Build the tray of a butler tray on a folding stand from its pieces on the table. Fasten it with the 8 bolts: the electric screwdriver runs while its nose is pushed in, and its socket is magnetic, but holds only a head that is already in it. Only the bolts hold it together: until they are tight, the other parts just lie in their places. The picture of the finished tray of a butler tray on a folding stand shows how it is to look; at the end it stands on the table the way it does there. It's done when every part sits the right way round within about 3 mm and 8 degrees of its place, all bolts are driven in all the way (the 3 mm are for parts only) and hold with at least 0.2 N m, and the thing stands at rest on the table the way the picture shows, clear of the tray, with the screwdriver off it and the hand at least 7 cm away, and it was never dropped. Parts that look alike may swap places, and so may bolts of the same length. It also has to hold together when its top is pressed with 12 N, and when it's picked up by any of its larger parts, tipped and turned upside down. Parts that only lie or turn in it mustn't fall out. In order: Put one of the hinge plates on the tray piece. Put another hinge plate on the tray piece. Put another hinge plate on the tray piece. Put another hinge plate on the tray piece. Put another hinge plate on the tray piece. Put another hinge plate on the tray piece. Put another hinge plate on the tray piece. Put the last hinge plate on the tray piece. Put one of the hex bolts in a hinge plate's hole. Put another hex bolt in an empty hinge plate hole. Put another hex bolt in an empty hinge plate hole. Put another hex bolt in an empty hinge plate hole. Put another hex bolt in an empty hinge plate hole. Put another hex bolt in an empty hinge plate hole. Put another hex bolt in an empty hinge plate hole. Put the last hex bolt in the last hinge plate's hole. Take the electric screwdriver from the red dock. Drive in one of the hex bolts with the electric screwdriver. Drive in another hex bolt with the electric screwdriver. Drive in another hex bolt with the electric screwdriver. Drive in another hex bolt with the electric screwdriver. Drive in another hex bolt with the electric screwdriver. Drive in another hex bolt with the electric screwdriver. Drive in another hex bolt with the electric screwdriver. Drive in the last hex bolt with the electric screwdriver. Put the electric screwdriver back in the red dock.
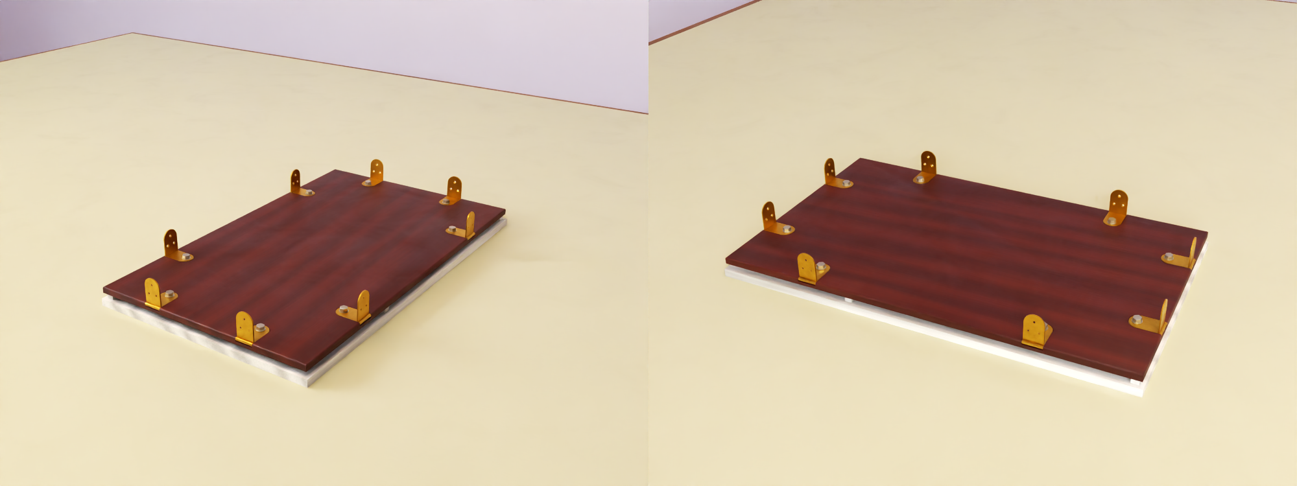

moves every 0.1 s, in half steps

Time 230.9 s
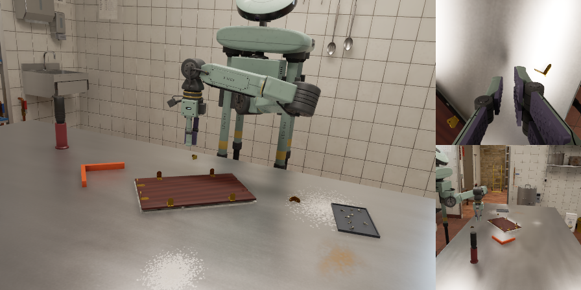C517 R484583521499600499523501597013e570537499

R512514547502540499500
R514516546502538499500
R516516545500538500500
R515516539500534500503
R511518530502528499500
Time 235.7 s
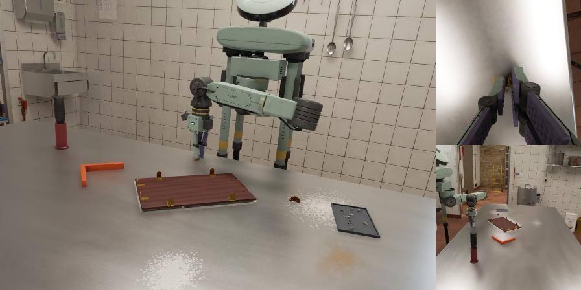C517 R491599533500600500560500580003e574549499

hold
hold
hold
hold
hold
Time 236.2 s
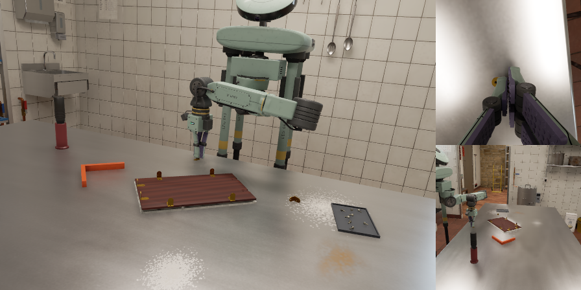C517 R491599533500600500560500580000e574549499

hold
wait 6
R503492501
R504472500
R509452496502504499500
R516442482503510501500e531456519
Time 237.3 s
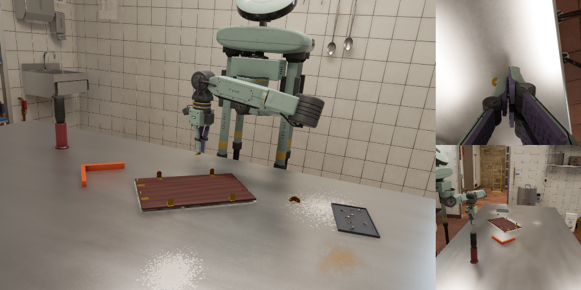C517 R492592533500600501562500579000e575546500

R524438465504514500500e547458527
R530442449505518502500e556460536
R529452443505520502500e554470537
R521472449505516502500e540470530
R512488459503512501500e522476521
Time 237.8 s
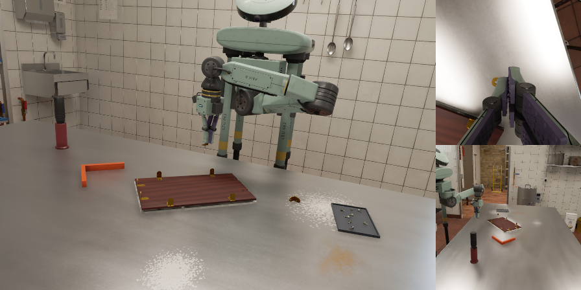C517 R498580520498600505573498569000e588537508

R507496473500508500500
R508502479500506500500
R516502471503508501500
R523502463503510501500e524514514
R527502466503510501500e528496523
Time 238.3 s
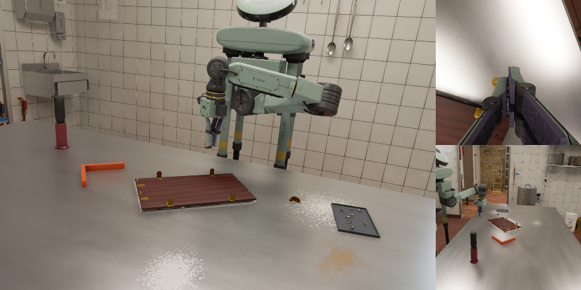C517 R503580512498600507578497563000e592538511

R524500476501510502500e527484525
R518498486501508502500
R517502488501506502500
R526506480503508501500
R534504474503510501500e524514515
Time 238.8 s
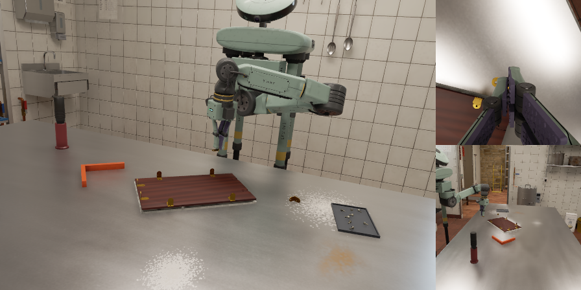C517 R509581507496600509583498556000e598538515

R528500474503508501500e521500517
R520498480500506500500e514488516
R517500484500506500500e511484515
R519498478501508502500
R524498470503510501500e511502510
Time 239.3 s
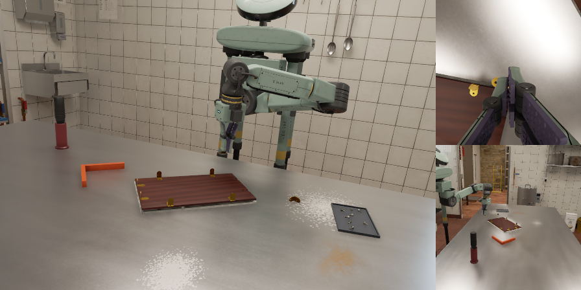C517 R514581501496599511587498550000e602537519

R526500464503510501500
R520500471501508502500e509498509
R515502480501506502500e507486510
R513502481500506500500e505482511
R518506472501508502500e506494508
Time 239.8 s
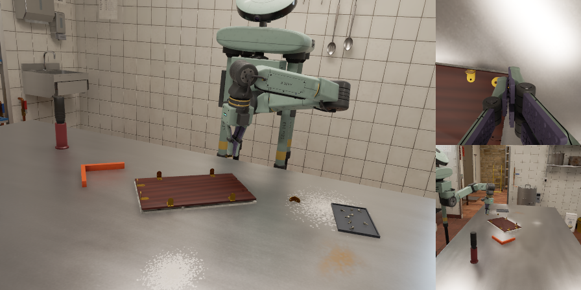C517 R519581494496599513590498544000e604536522

R527514457503514503500
R534526448504516505500
R534542448503516503500
R528546459501512502500
R514540478500508500500
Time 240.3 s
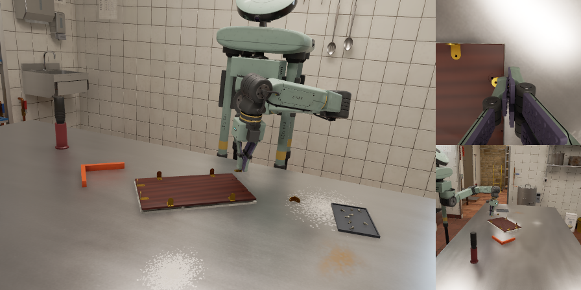C517 R527590482494598517595500532000e605543521

R506530493
R503518501498500501500
hold
R501502502
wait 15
R500502500
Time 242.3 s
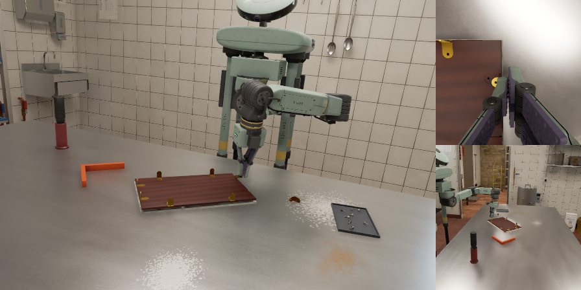C517 R528593482494599516595500532000e606545522

R494504501
R487508501
R487508501
R491506500
R497506499
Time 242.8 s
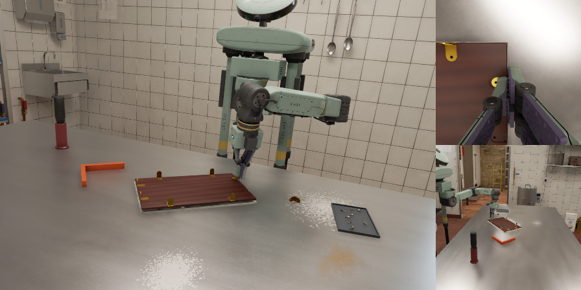C517 R525595483494599516595500532000e605546520

R500506500
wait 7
R498502501
hold
hold
hold
hold
hold
hold
R499502498
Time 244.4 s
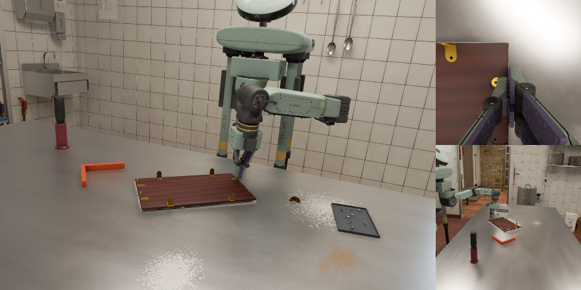C517 R525596483494599516595500532000e605546520

R498502496
hold
R501502497495500498500
R499504498489500496500
R498504501484500494500
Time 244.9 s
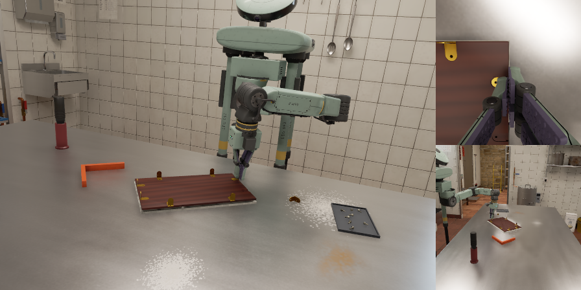C517 R525596482496599511595500532000e605545520

R498504501482500495500
R496504502482500495500
R496504502488500497500
hold
R497502499498500501500
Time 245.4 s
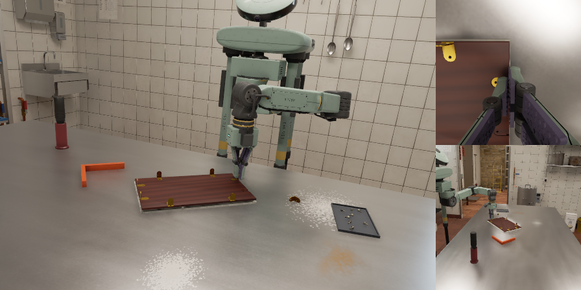C517 R525596483500600500595500532000e606543522

R496502500
hold
R498502501500500500500
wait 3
R497502499500500500514
hold
R497500499500500500507
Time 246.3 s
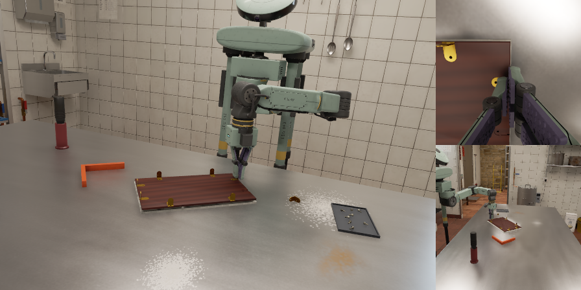C517 R524596483500600500595500532000e606543522

R497494499
R499482498501500502510
R502464495
R505454491500500500506
R504456489
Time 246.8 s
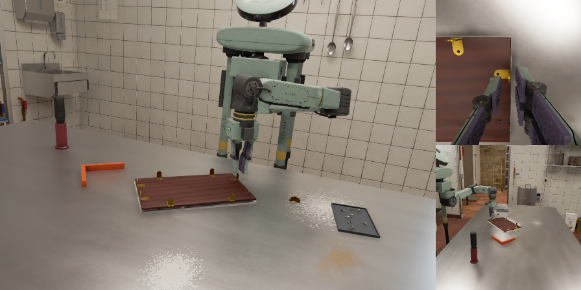C517 R525589482500600500595500532021e605540522

R503468488
R503482492
R503494497
R502498499
hold
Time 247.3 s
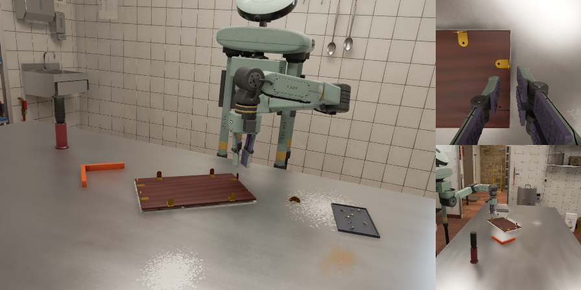C517 R525585480500600500595500532020e604537522

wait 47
R500500500500500500503
R510498493500498500503
R529498481500494500497
R552496468500490500500
R569492458500488500500
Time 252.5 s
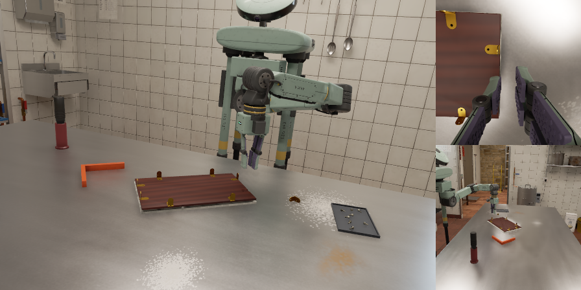C517 R533584475500600500593500537017e607538524

R574492454500488500500
R565498455500488500500
R546500466500492500500
R530498480499494498503
R524498485499496498503
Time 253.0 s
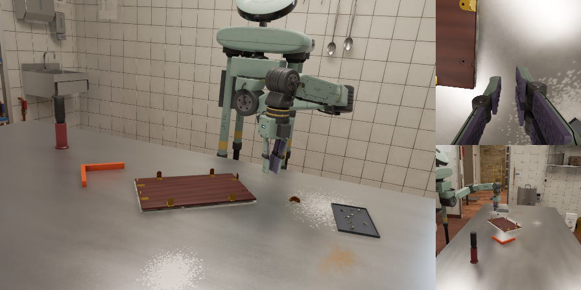C517 R546583466500600500590500544020e610539528

R529500481499496498496
R542504472500492500500
R560508462500488500493
R566514457500488500500
R563524459500488500500
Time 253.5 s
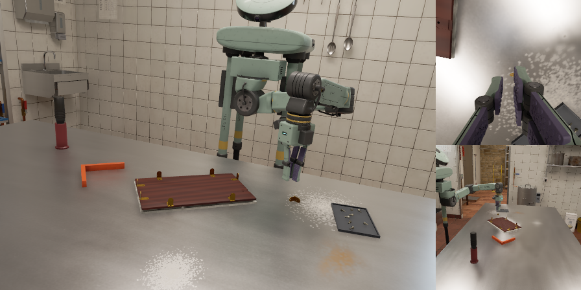C517 R560585457499600501586500552013e612540529

R553526466497490499500
R543522474497492499500
R528514483499494498503
hold
R500500500500500500497
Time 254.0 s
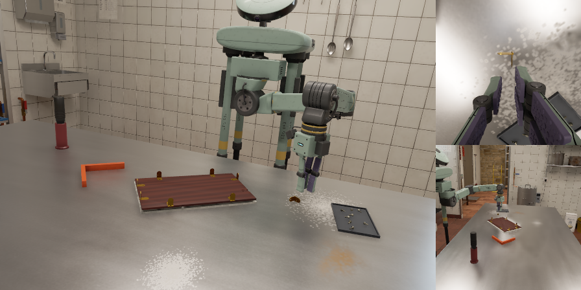C517 R568589453500600501583500556016e612542530

hold
R500500500
hold
hold
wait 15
R498510505
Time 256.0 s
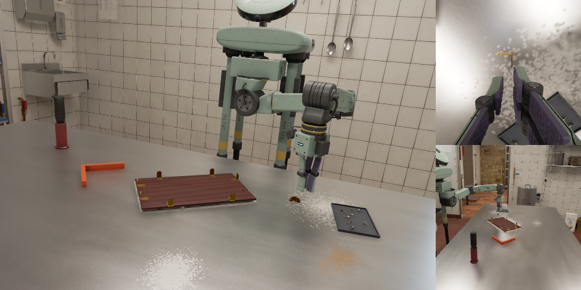C517 R568589453500600500583500556012e612542530

R495524513
R493534518
R493534518
R495530513
R498522510
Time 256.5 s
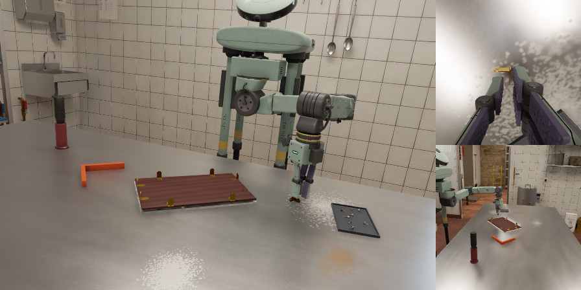C517 R566597457500600500583500556012e615546532

R497514508
R493506510
R492502512
R492500512
R494500511
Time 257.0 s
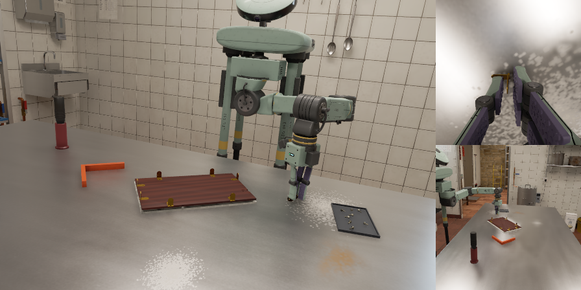C517 R564599459500600500583500556012e615547533

R494502511
R495502509
hold
hold
R500500500500500500488
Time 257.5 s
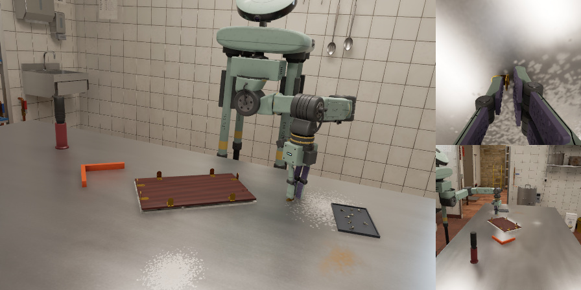C517 R564599461500600500583500556012e616547534

hold
hold
hold
hold
hold
